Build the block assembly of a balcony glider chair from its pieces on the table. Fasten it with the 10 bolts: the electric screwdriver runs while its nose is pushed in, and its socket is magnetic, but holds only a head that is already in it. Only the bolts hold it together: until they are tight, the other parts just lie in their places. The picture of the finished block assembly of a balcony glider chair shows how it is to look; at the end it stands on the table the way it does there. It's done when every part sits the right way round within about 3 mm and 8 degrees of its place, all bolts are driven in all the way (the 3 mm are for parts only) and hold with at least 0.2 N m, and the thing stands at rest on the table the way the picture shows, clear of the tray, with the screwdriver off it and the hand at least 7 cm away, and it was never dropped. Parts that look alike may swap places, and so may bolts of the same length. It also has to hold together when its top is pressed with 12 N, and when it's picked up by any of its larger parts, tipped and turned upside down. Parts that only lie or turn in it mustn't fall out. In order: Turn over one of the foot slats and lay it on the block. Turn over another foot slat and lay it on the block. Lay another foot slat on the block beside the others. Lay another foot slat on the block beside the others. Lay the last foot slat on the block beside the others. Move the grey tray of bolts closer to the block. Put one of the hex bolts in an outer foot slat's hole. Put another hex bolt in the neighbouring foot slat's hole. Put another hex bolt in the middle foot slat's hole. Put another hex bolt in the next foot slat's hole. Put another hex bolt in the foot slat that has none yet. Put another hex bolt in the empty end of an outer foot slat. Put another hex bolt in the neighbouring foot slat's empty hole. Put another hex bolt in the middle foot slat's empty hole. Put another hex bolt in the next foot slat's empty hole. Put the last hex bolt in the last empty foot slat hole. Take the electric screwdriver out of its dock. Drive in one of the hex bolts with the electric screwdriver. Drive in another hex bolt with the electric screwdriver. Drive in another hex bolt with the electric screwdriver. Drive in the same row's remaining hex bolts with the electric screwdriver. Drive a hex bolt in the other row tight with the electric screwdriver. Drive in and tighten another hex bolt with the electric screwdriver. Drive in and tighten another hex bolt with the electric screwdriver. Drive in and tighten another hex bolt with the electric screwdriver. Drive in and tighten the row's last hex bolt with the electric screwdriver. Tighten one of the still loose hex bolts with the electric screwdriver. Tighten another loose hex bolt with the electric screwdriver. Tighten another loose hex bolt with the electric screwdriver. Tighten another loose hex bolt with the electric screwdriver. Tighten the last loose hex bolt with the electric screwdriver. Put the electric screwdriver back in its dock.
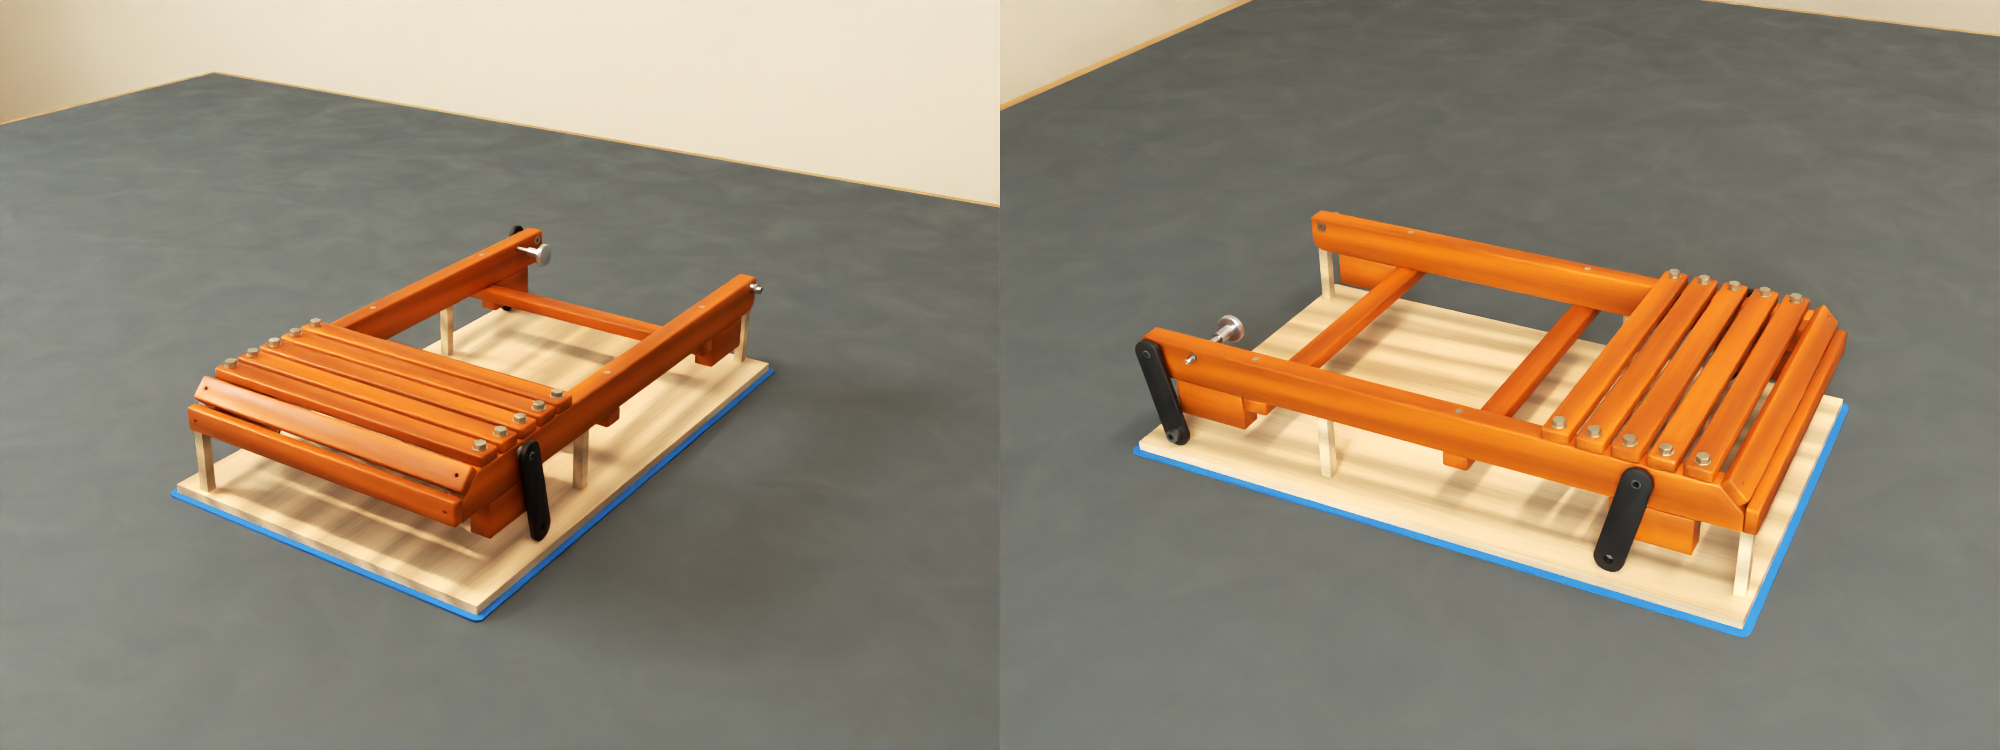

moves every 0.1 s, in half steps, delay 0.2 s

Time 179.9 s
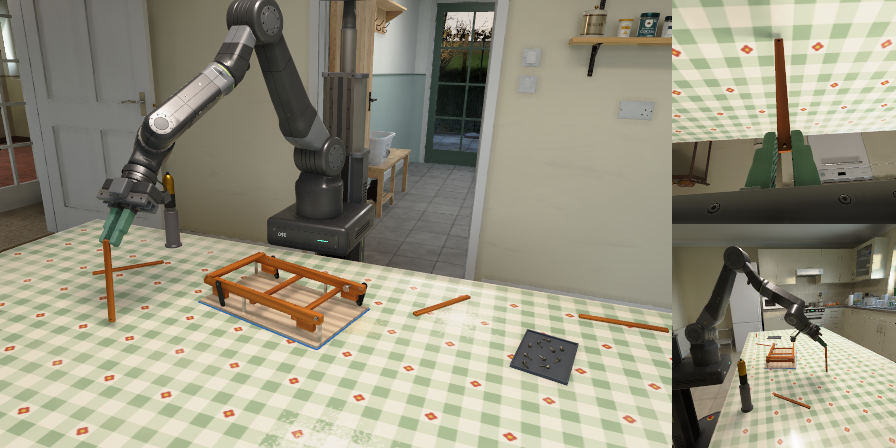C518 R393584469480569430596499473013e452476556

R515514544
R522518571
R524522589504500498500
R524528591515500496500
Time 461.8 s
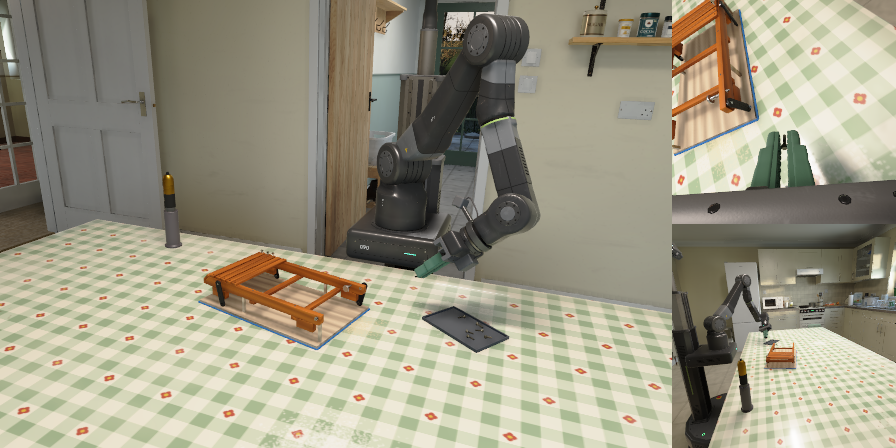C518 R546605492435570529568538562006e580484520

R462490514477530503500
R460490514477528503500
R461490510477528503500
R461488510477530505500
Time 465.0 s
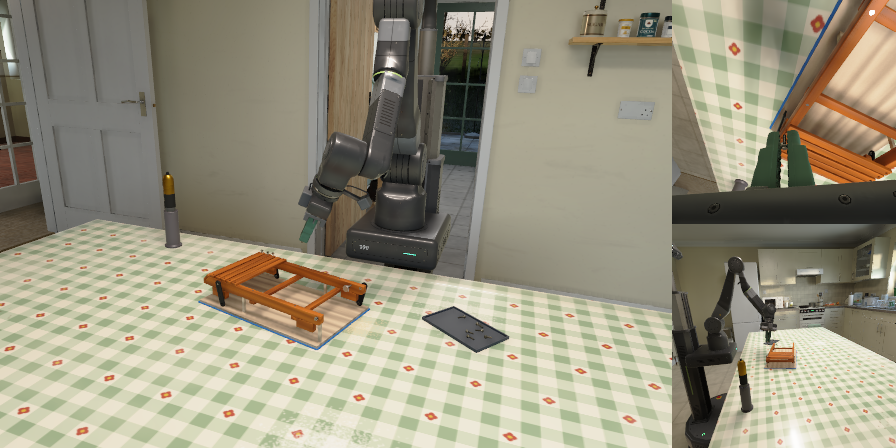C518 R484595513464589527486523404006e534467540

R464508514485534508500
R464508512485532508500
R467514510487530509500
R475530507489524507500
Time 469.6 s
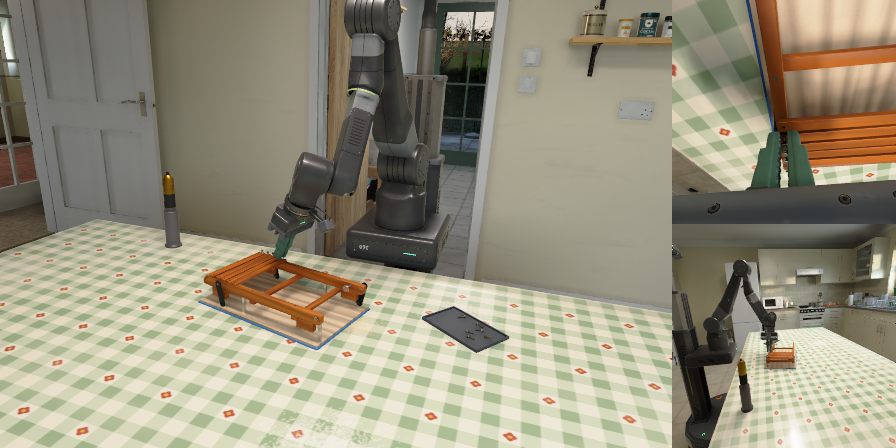C518 R470608518466591523445501417006e520474533

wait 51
R502500502500500500514
R502500502500500500507
hold
hold
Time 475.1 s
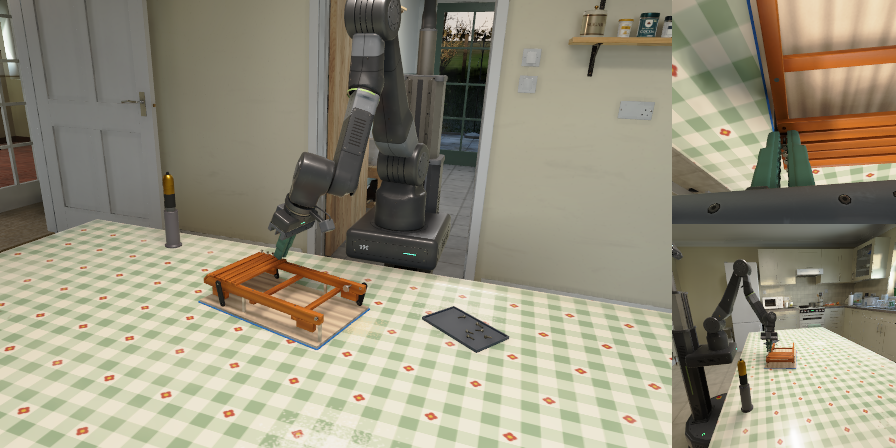C518 R470608518466591523445501417006e520474533

R502492500
R506480497
R515470492502496500500
R527464489506486497500
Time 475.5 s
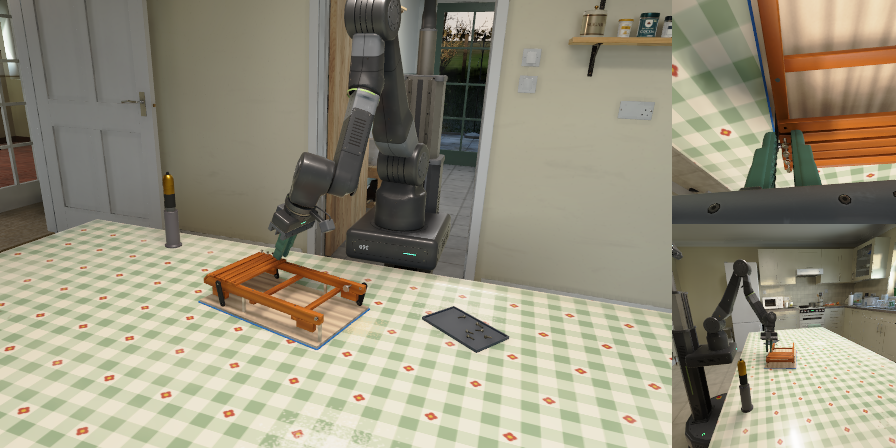C518 R470607518466591524445501417013e521473533

R534466486509478495500
R536478488511472493500
R535488490515468494500
R535492492515466496500
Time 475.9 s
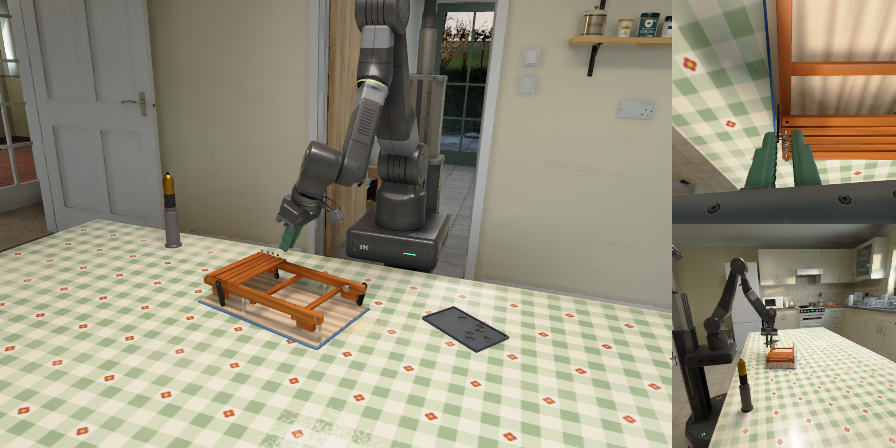C518 R476600515466591524455506411013e528469537

R535492490515466496500
R535492490515466494500
R535492490515466494500
R535494490515466496500
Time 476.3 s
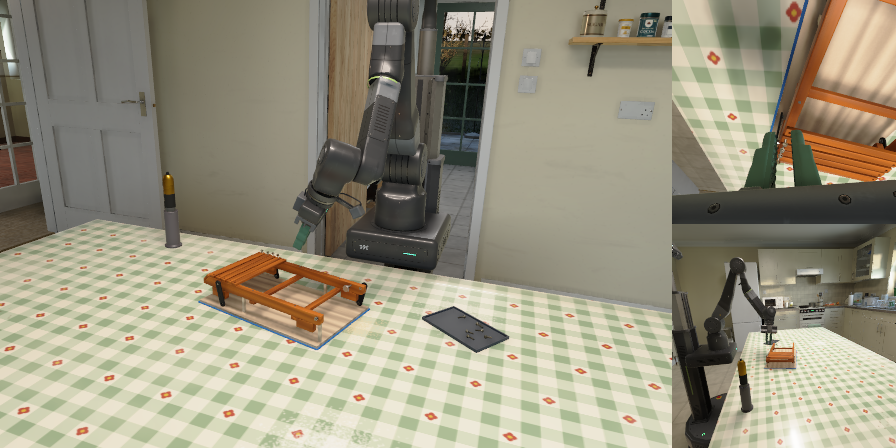C518 R482598513463590525476517404013e532469537

R535496490515468496500
R535498490517468496500
R535498490517468496500
R536498488517466494500
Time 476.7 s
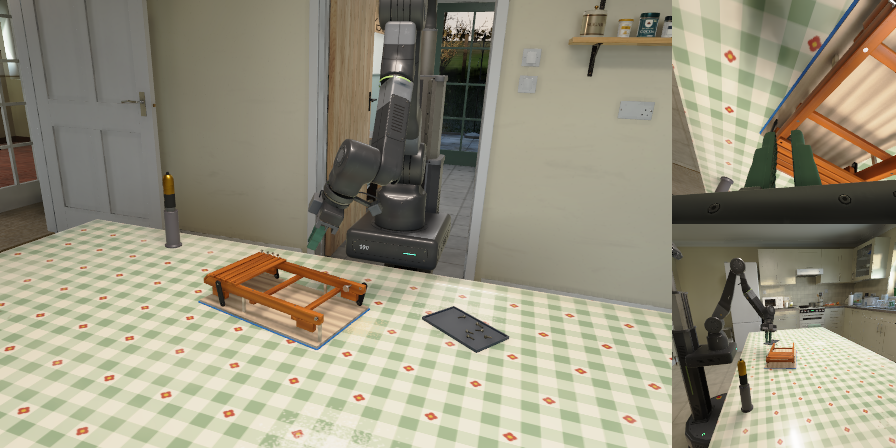C518 R491597510460588525505529404013e538468536

R535500490517466494500
R535500490517468496500
R536500488517468496500
R534500488517468496500
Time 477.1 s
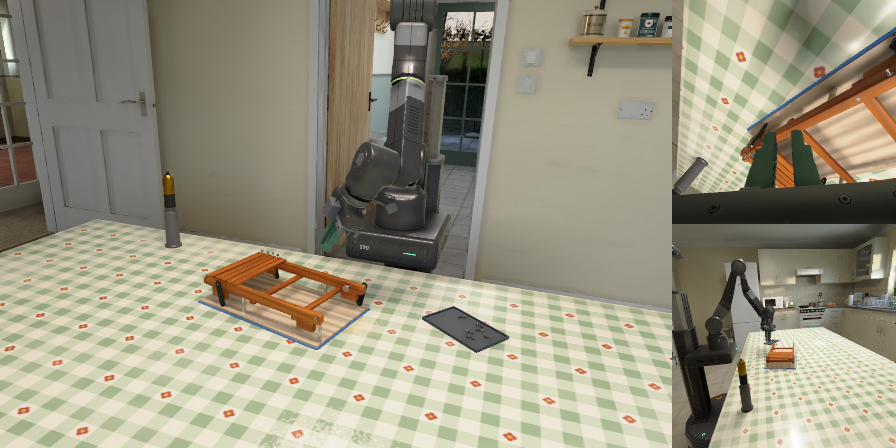C518 R498597507457586526529540413013e544469534

R533502490517468496500
R534502488517468496500
R536502488517468496500
R536502488517468496500
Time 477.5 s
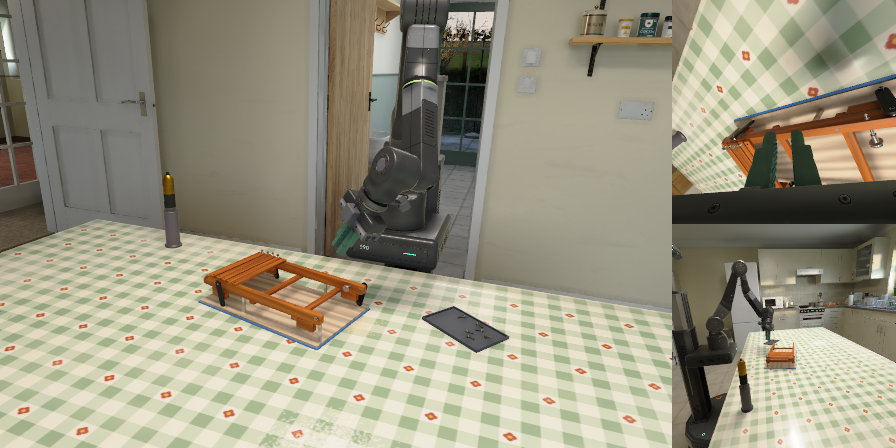C518 R505597504453585526547548426013e548469532

R533504490517468496500
R531504489519468496500
R533504490518468498500
R533504490518468498500
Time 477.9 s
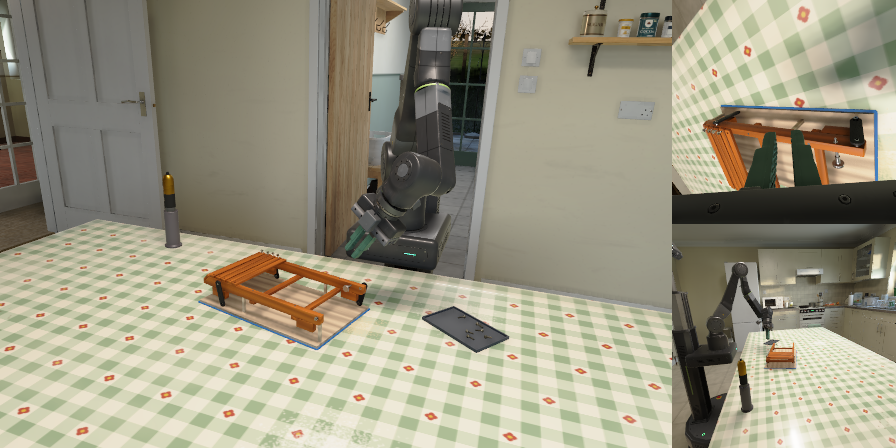C518 R513598501449583525566556450013e554471530

R533504490519468496500
R533502490519468496500
R533502490518468498500
R533502490518468498500
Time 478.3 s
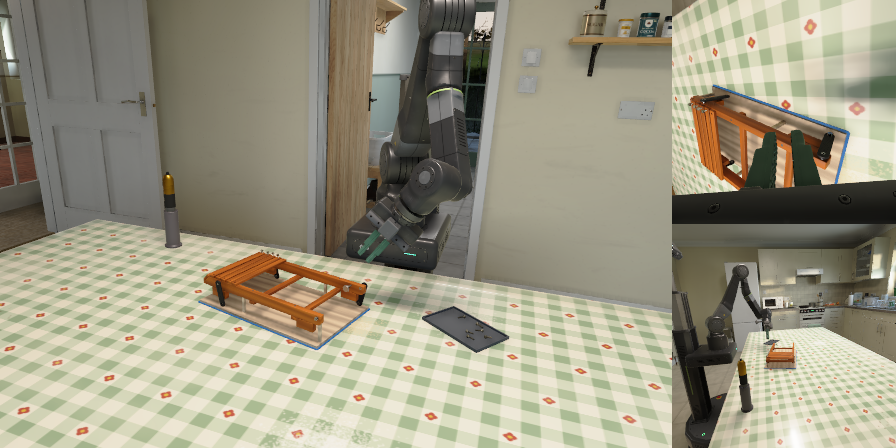C518 R520599498445580523577559476013e560473528

R533504490520468498500
R535502490520468498500
R535502490518470498500
R535504490518470498500
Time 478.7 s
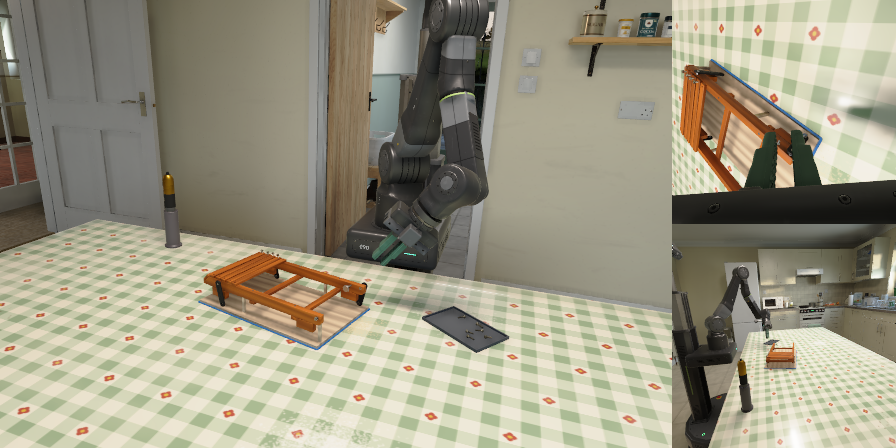C518 R528600495441578521580560504013e566475526

R533506490520470500500
R533506490520468500500
R535506490520468500500
R535504490520470500500
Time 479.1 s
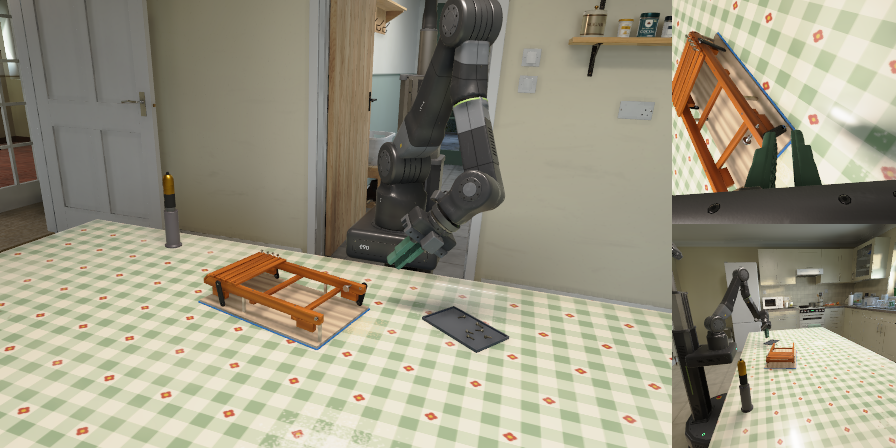C518 R535601493437575519577558527013e571477525

R535504490522470500500
R535506490522470500500
R535508490520470500500
R534508488520470500500
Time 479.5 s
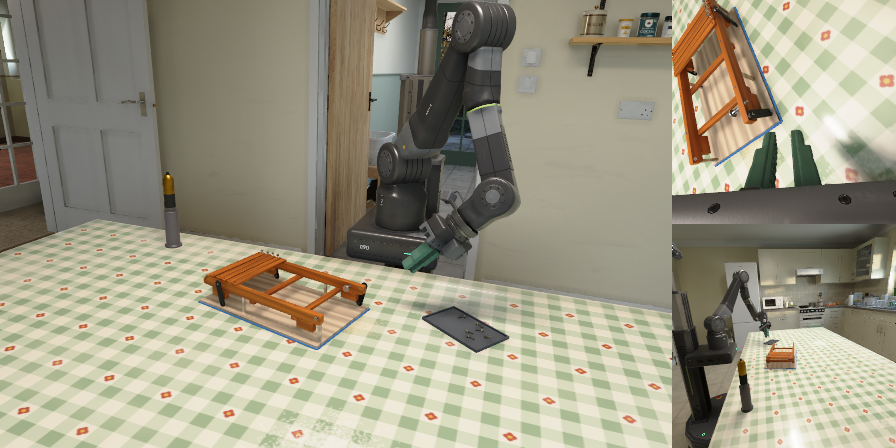C518 R544602490432572515566550556013e580480524

R531508489522470500500
R531510489522470502500
R533508490522470502500
R533508490522472502500
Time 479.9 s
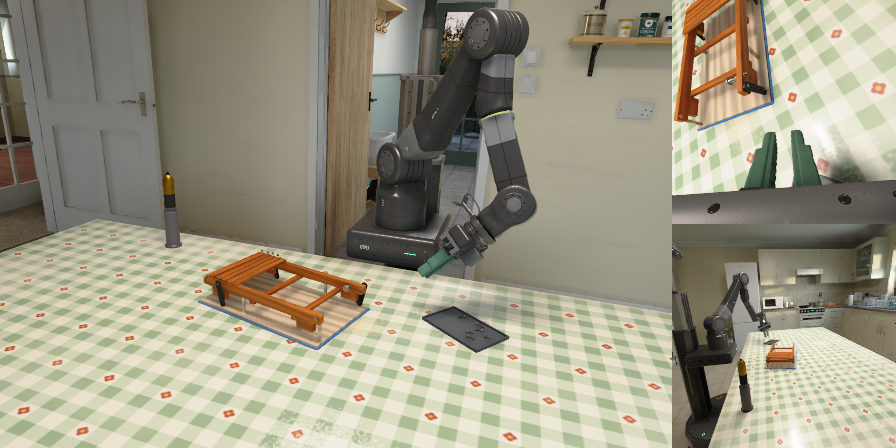C518 R550604487430570511553541574013e584483523

R535510490522472504500
R536512488522470504500
R536512488522470504500
R533514490522472502500
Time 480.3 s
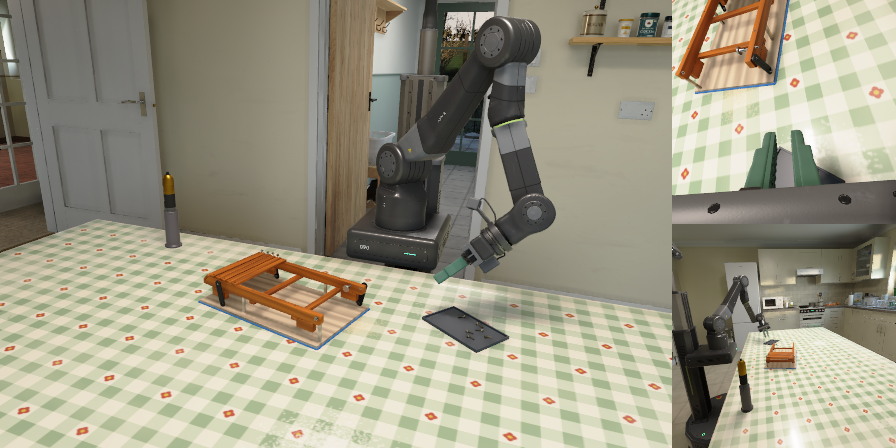C518 R558606485426567507534528590013e591487522

R533518490524472505500
R536518488523472507500
R533524490521474506500
R527536491517476508500
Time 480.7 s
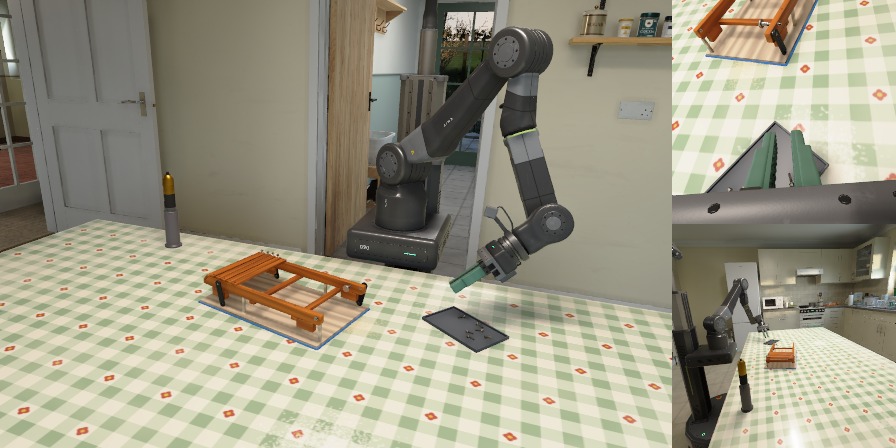C518 R566610482423563502513513598013e598492521

R519540494511482505500
R508536499506492503500
R502522502
hold
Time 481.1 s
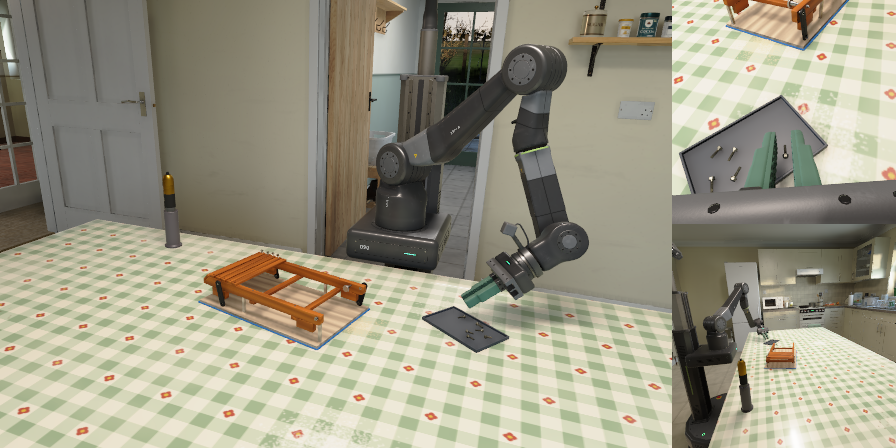C518 R573618479420559496495499600013e606501518

hold
hold
hold
hold
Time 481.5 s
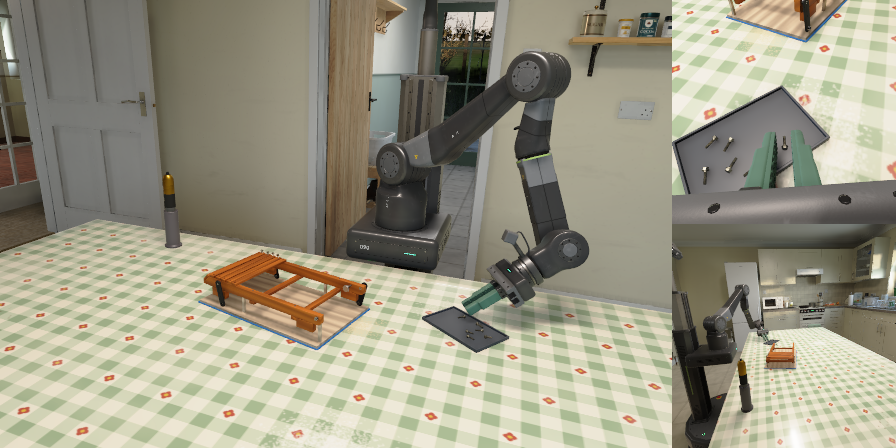C518 R573620480419559496495499600013e607502517

hold
hold
R498500500
hold
hold
R500498502
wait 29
R498500502500498500500
R494504501
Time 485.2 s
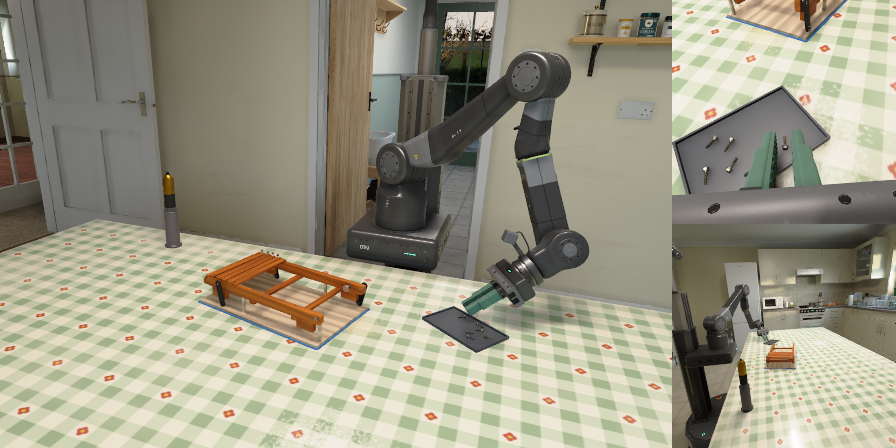C518 R573620479419559496495499600013e607502517

R490510503500496500500
R492516501
R496516500
R498510500
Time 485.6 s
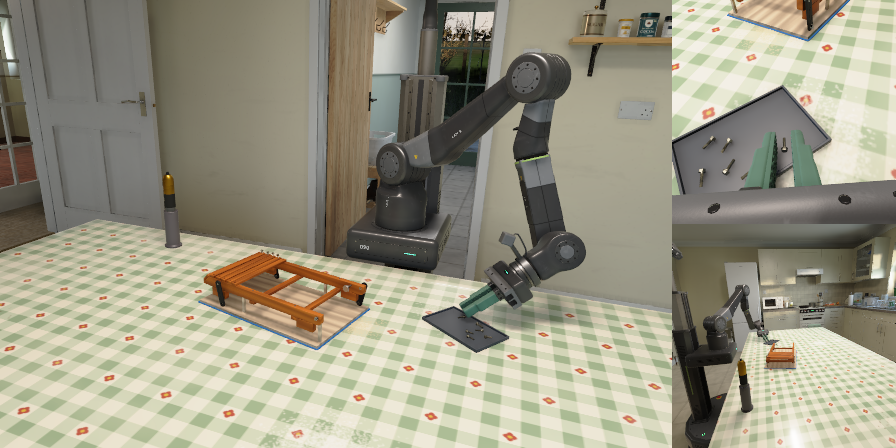C518 R571622480419559495492499600013e607503517

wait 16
R498502502500500500487
hold
hold
R500502502500500498500
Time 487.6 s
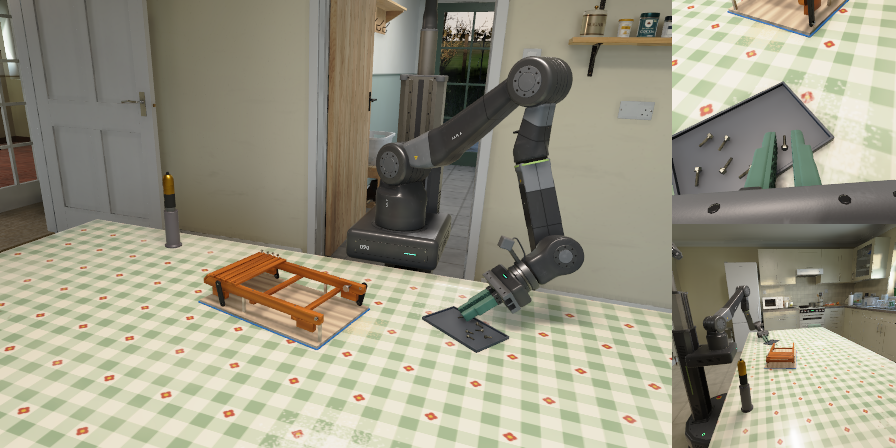C518 R571624479419558494492499600013e607505516

hold
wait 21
R498498502
R498486500
R496468502498504498500
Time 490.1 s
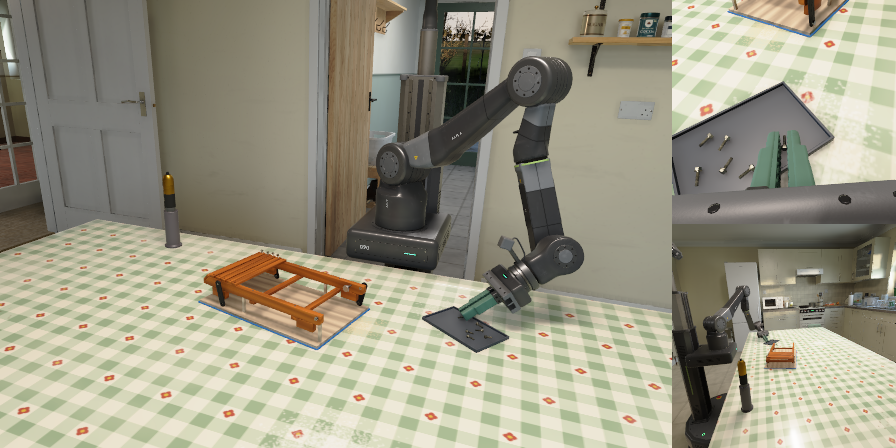C518 R571624479419559494492499600006e607505516

R487454507493510495500
R477448509487518492500
R468458513483524492500
R466472514479528494500
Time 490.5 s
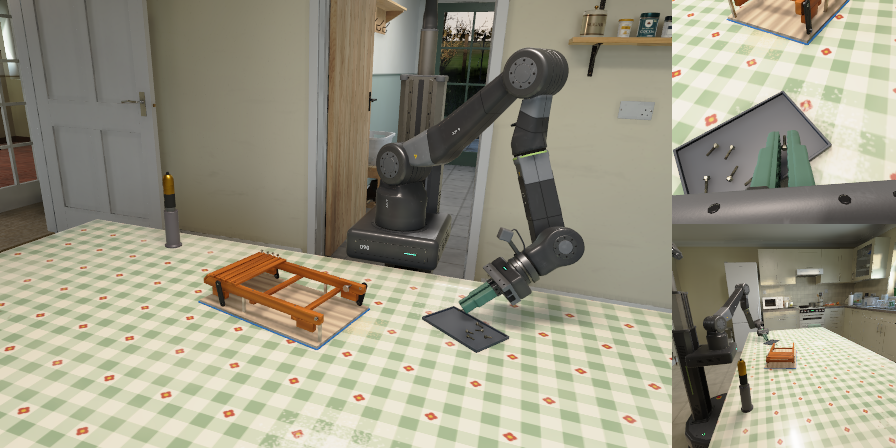C518 R570618480420560495495501600006e604499518

R464478514476528495500
R464480514476530495500
R464482514478530496500
R464484514478530496500
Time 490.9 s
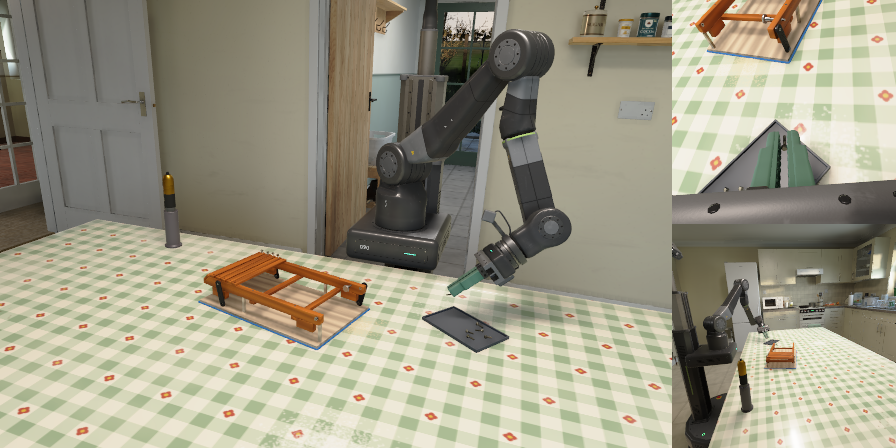C518 R562610482424564502518518597006e595490521

R464482514476530495500
R462484516476530495500
R462486514478530498500
R462488514478530498500
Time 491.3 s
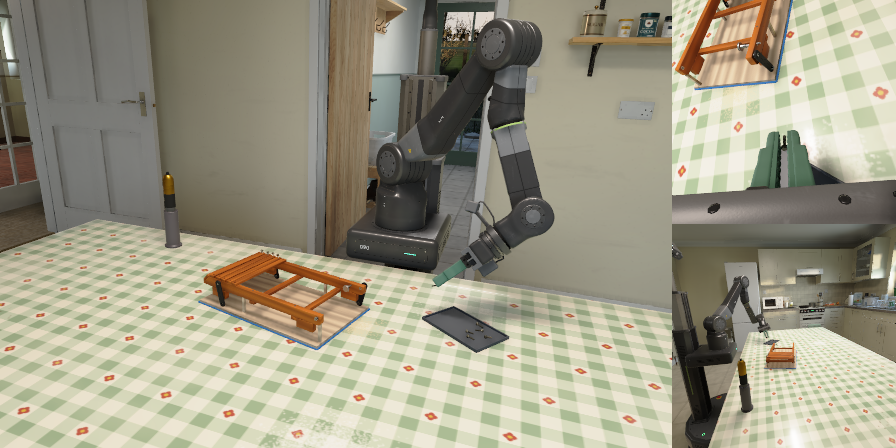C518 R555607485427568508539533586006e588485522

R464488516478530498500
R464488516478530498500
R466490514478530500500
R466490514478532500500
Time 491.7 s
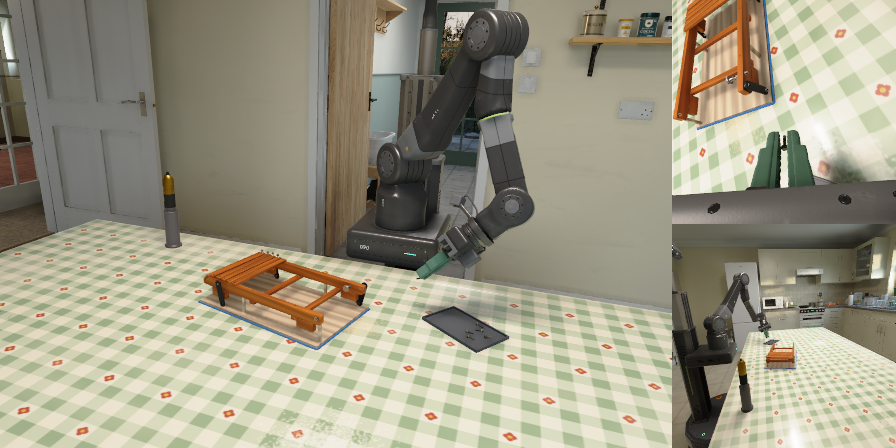C518 R547604488431571512558545568006e581481523

R466490514478532500500
R462490514478530498500
R462492514480530500500
R462490512480532500500
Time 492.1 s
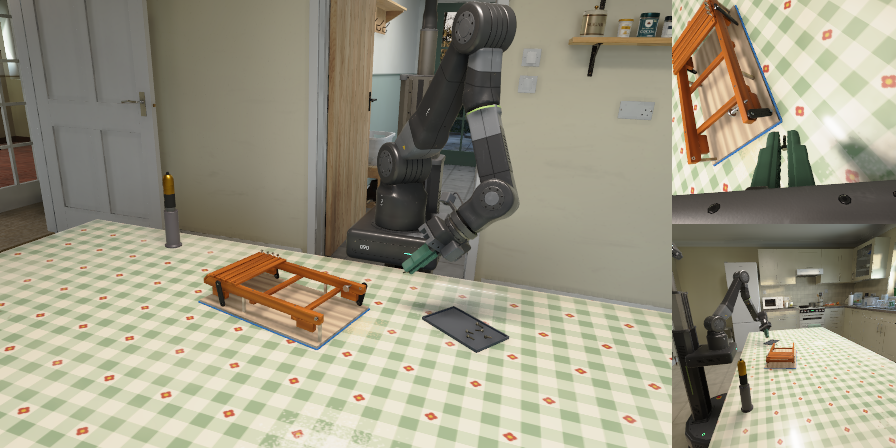C518 R539602491434574516571554545006e574478524

R464490512480532500500
R466492516480532502500
R466492516480532502500
R464492514480530502500
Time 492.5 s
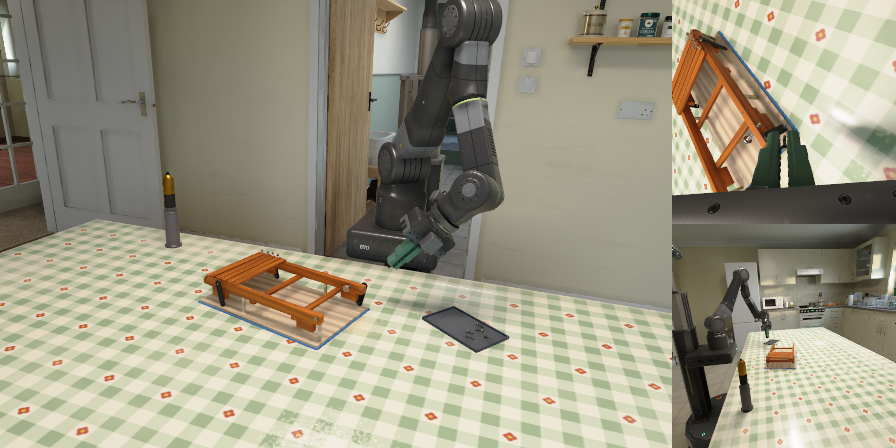C518 R531600493439577520579559518006e568476525

R464492514480530502500
R466492514480532502500
R466492514480532502500
R464492514482532502500
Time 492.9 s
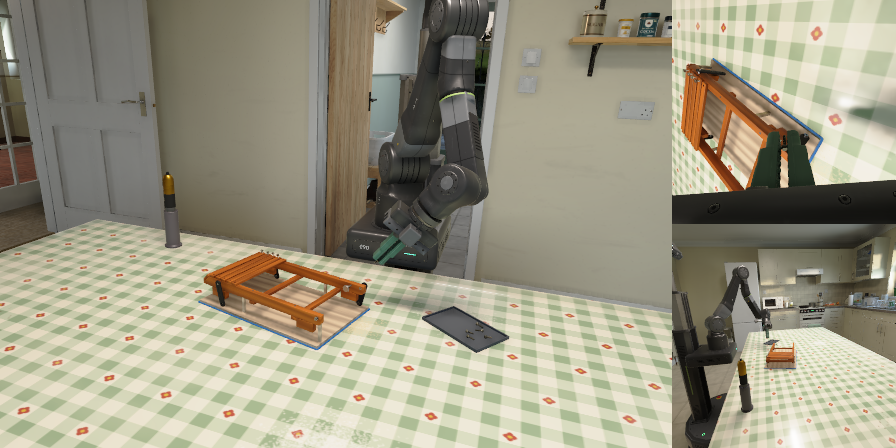C518 R524599496443579522579560490006e562473528

R464492514482532502500
R466492514482532502500
R466494514481532504500
R464494514481534504500
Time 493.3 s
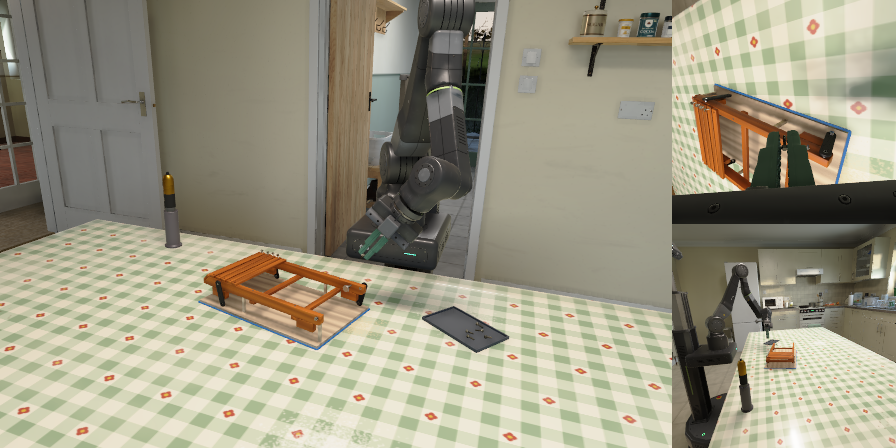C518 R516597499447581524573558463006e556471530

R464494514481534504500
R466494514481532504500
R466496514481532504500
R466496514481532504500
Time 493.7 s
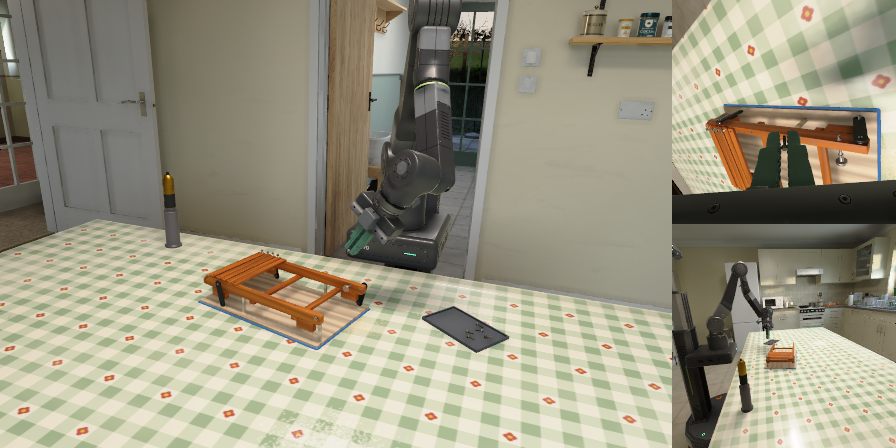C518 R509596502451583526558553439006e550469532

R466496512481534504500
R466494512483534504500
R466494512483532504500
R466494512483532504500
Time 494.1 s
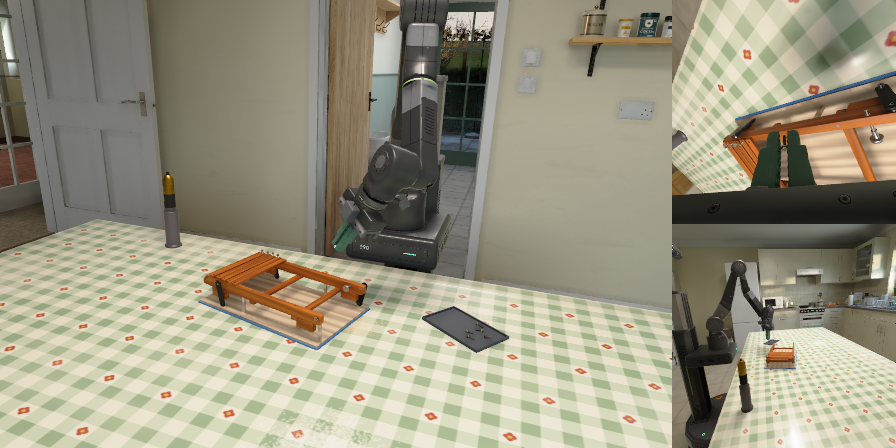C518 R502596505455586526539545420006e545468535

R466496512483534504500
R466498512483534506500
R466498512483534506500
R468498514483534506500
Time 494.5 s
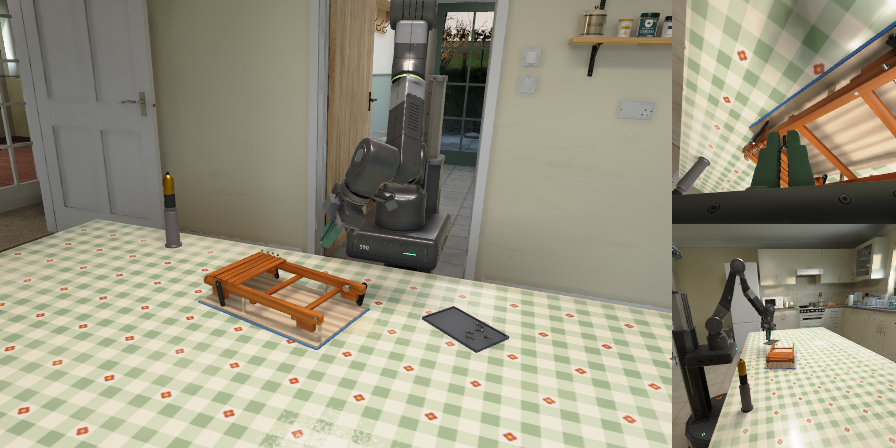C518 R495595507459587526519536409006e541468536

R468500514483532504500
R466500514485532504500
R466502514485534506500
R466504514485534506500
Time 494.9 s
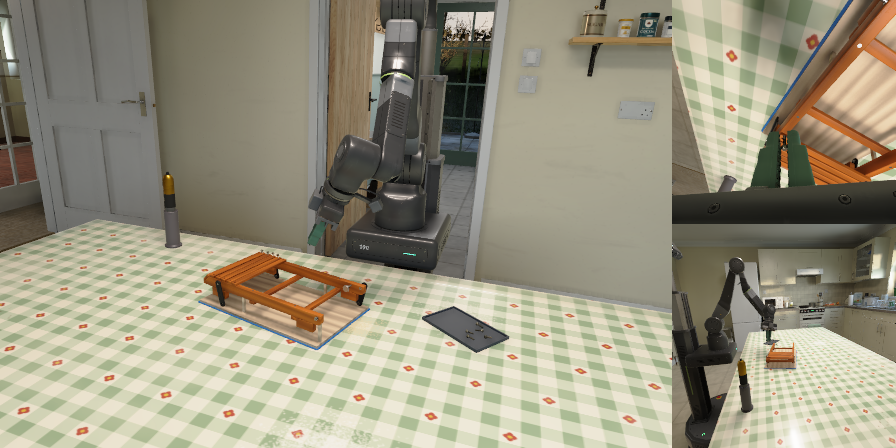C518 R488595510462589525494525403006e537467538

R466506514485534506500
R466504512485534506500
R466506512485534506500
R468512513485532506500
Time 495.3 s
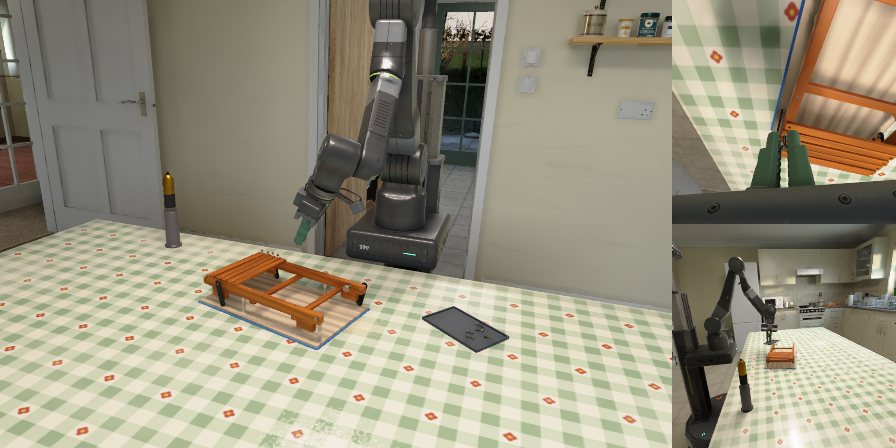C518 R481596513464590525469514406006e532468539

R475528509489524505500
R485540504494516503500
R494534501
R500522502
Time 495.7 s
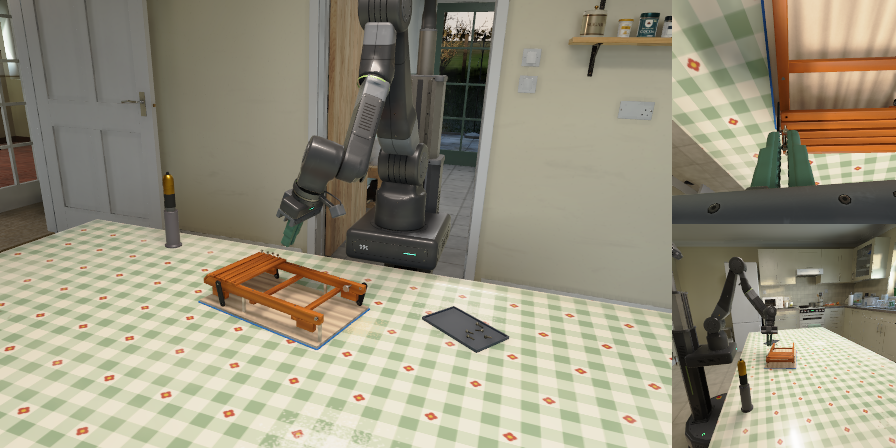C518 R474600515466591524448503415006e526469538

R502512502
R502506502
R502502502
hold
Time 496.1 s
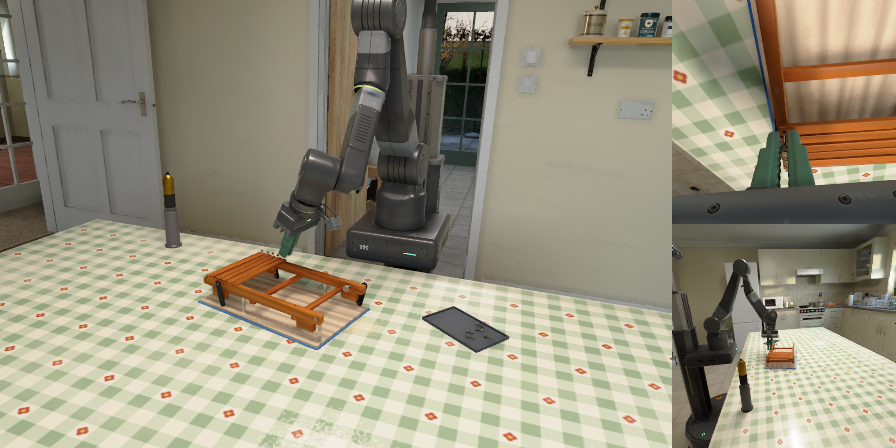C518 R473605515466591524445502417006e523473533

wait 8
R500498502
R498496504
R497496506
R497496506
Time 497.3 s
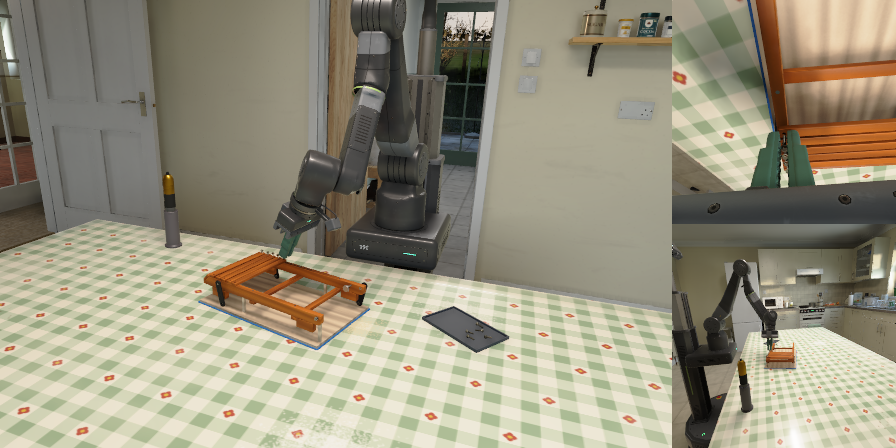C518 R473606515466591524445502416006e523473533

hold
hold
hold
hold
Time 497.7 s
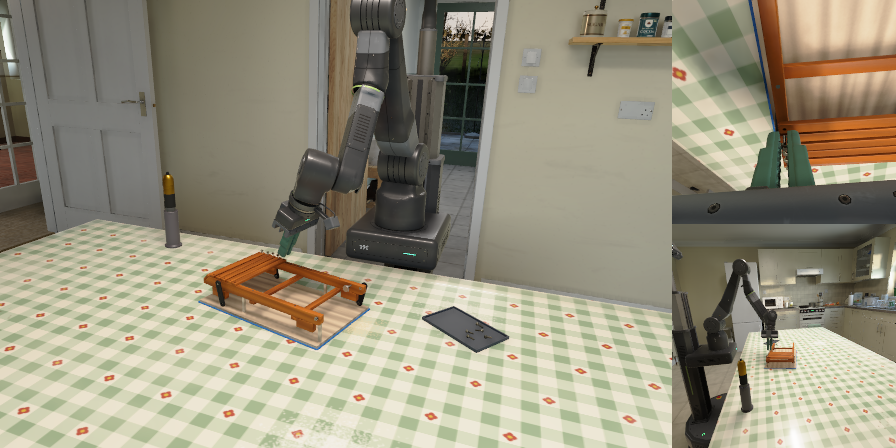C518 R473605516466591524445502416006e523472534

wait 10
R504500500
R504502498
R506504497
hold
hold
hold
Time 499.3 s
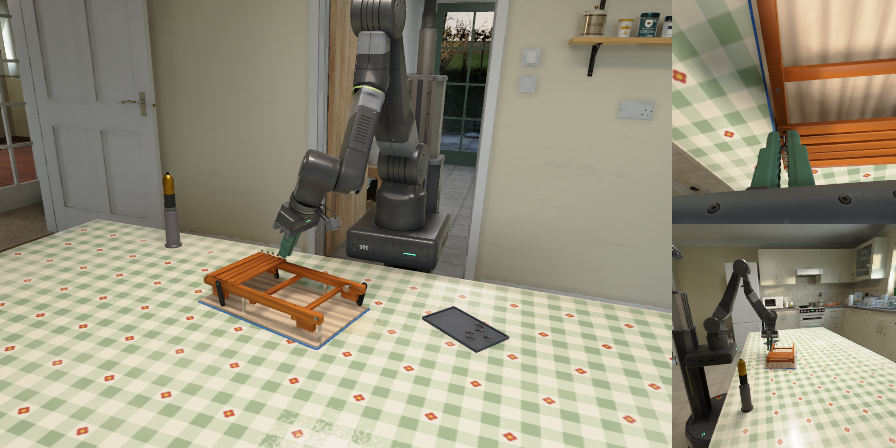C518 R473606515466591524445502416006e523473533

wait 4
R502500502
R502504502
R500506502
hold
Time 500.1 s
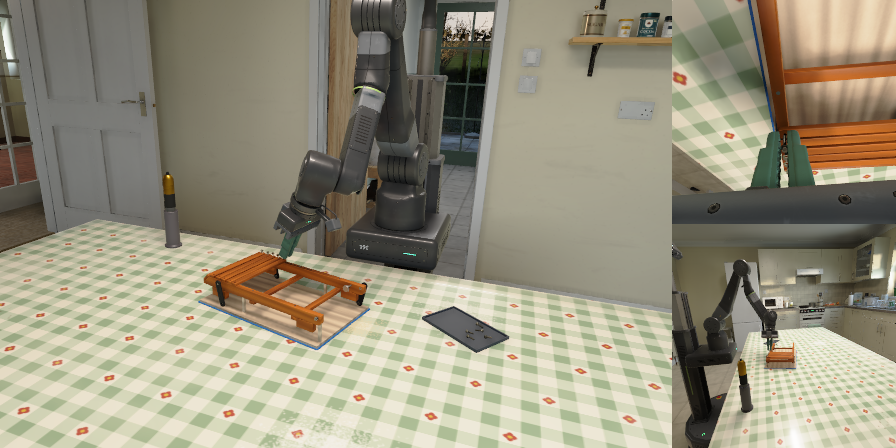C518 R474606515466591524445502417006e523473533

R500502504
R500500502
R498500500
hold
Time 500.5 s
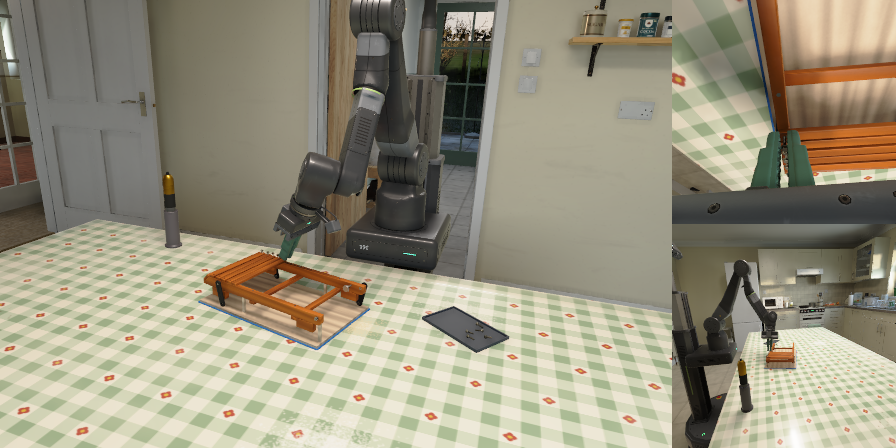C518 R474607516466591524445502417006e523473532

R500500502
R504500504
hold
R504500502
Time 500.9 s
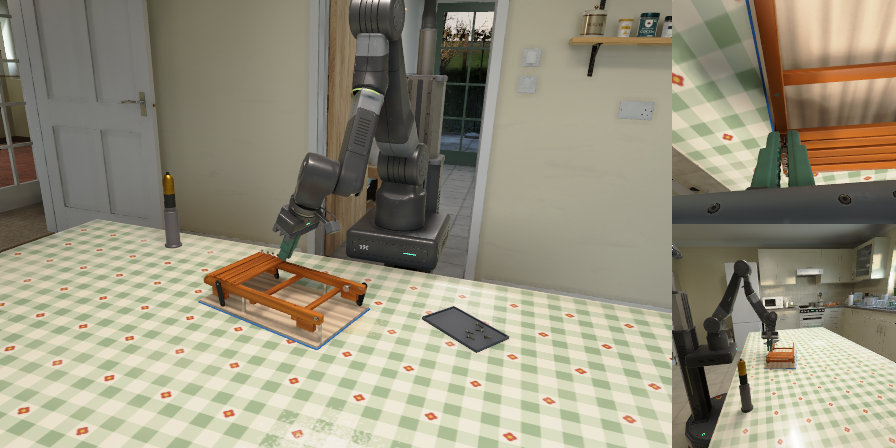C518 R473607516466591524445502417006e522474532

hold
hold
hold
hold
